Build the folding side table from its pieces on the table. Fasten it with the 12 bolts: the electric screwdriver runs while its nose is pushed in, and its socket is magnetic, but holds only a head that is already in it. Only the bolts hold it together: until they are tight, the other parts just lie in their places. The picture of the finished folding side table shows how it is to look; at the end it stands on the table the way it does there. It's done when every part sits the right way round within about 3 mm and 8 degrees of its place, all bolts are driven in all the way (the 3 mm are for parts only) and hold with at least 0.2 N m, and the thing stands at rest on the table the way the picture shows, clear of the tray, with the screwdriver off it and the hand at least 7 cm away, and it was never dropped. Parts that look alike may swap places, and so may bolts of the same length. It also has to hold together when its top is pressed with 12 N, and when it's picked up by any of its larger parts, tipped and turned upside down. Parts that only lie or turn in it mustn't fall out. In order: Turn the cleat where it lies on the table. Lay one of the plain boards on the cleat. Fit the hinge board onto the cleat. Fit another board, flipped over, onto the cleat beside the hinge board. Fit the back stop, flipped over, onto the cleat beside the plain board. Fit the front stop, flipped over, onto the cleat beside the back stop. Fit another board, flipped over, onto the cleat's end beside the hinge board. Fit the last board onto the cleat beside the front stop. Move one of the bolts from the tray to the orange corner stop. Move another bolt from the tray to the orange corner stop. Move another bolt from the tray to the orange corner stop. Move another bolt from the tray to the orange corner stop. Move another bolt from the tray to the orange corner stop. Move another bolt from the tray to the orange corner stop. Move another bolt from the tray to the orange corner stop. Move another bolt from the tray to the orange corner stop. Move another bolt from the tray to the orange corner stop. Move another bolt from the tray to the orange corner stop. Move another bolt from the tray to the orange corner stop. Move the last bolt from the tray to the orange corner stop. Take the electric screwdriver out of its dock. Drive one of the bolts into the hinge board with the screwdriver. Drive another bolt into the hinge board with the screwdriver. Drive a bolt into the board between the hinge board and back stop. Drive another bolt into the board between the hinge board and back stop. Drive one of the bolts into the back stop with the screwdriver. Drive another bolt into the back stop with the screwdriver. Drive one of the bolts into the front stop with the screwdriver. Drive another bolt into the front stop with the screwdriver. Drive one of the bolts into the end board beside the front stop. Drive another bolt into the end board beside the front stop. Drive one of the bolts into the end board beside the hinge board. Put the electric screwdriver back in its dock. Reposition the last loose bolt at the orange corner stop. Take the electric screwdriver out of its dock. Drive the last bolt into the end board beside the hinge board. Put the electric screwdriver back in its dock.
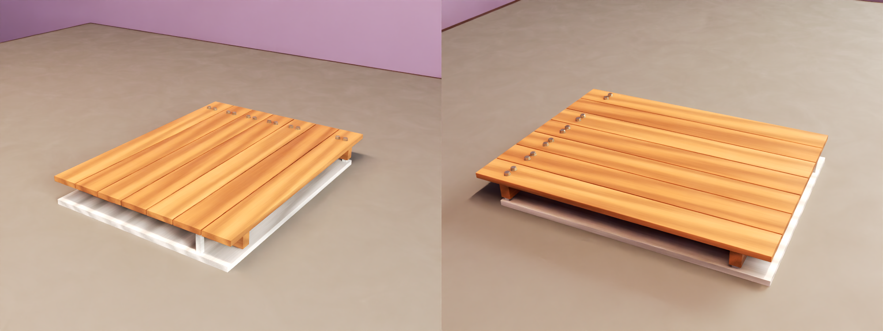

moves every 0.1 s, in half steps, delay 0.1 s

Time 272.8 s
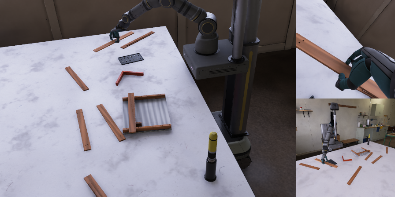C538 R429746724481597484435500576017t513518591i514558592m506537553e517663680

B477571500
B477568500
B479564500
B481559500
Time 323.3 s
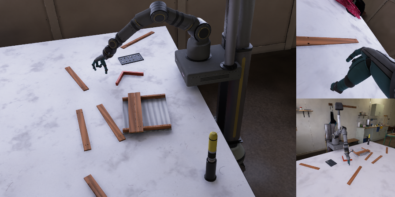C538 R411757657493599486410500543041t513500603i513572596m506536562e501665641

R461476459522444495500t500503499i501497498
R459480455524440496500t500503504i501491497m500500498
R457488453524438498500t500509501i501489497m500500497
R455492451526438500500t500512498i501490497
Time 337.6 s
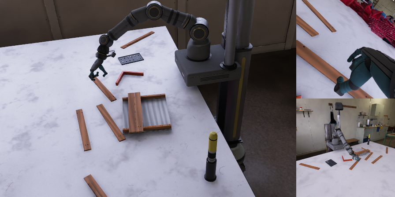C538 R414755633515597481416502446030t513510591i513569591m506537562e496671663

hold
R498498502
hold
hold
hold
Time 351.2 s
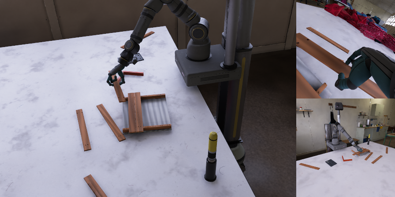C538 R444743594503594466404493472017t514518591i514558592m506538553e510652662

R566506413508522497500t500511495
R565508417510520497500e515496429
R561512424510520497500
R556516432510518497500
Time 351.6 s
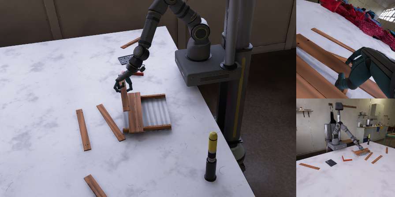C538 R454745580500595469402495483017t514518591i514558592m506538553e513649650

R544526447508514497500
R532532464506510498500
R517532481
R507524491
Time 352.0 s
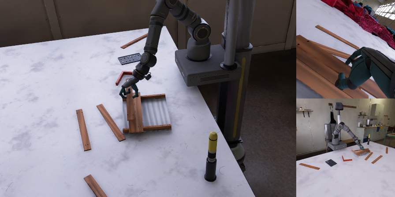C538 R461749572500596473400497491017t514518591i514558592m506538553e512652643

hold
R500506500
hold
hold
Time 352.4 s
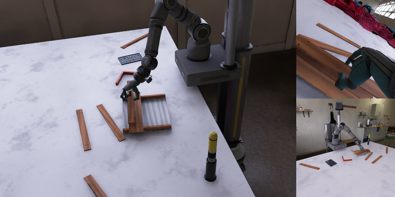C538 R461751571500596473400497491017t514518591i514558592m506538553e511654641

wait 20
R500502502
R500506504498500500500
R500514504494500500500
R500522506488500501500
R500530506486500501500
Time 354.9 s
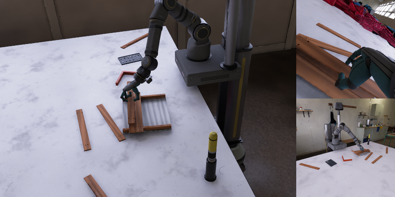C538 R461753571499596471400497491017t514518591i514558592m506538553e510655642

R500534504486498499500
R500530502488498499500
R500524502
R498514502
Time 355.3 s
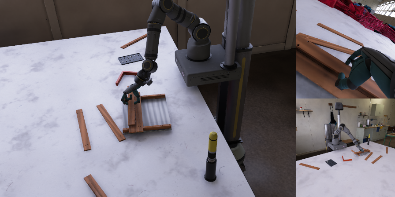C538 R462758571500594465400497491017t514519591i514558592m506538553e506658643

hold
R498502502
hold
R500500502
hold
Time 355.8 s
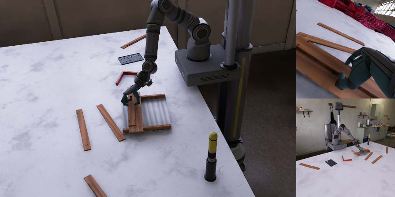C538 R461759572500593464400497491016t514519591i514558592m506538553e505659643

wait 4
R500500502
R500502502
R500504502
R498504502
R498504502
R500504502
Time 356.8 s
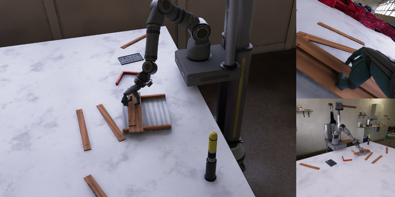C538 R461759572500593464400497491016t514519591i514558592m506538553e505659643

R500498502
hold
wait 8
Rt499506498i501492497
Rt500501500i500499500
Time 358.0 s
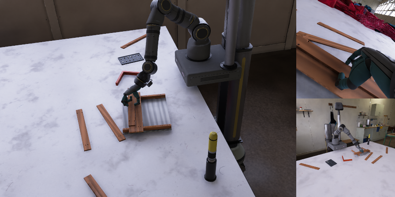C538 R461759572500593464400497491016t514519591i514558592m506538553e505659643

Rt500499500i500501500
Rt500498500i500502500
Rt500497500i500503500
Rt500497500i500503500
Rt499493500i499508499m500499503
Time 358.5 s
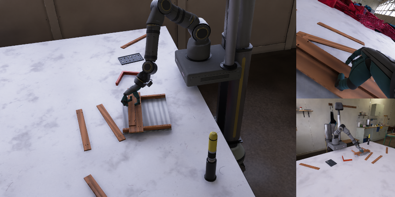C538 R461759572500593464400497491020t514516591i514561593m506538553e505659643

Rt499491501i499510500m500499506
Rt499494501m500499506
Rm500500505
Ri500501500m500500504
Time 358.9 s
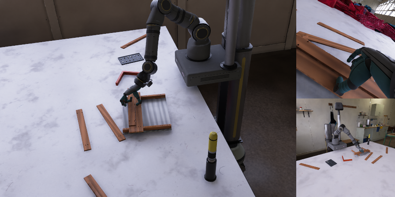C538 R461759572500593464400497491032t513509592i513570593m506537559e505659643

Rt499499500
hold
hold
hold
hold
Rt499499501
hold
Rt499498501
hold
Rt499498500
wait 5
